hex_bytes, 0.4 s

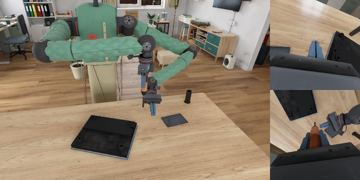R 52 434 794, -1 100 0, 26 0 96, 31. L 116 649 817, 5 52 -85, -99 -10 -12, 2. Base. Camera 758, 1 51 86, 100 -1 0

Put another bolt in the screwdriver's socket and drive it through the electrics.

7F880280B800800800FED8B99E17E96DCAF3953FFF800800800
